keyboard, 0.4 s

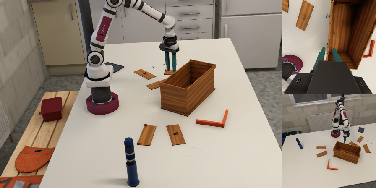R 94 791 1642, 0 100 0, 81 -1 -58, 26. Camera 975, -4 49 87, 100 8 0

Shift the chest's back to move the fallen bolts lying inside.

> a1 w1
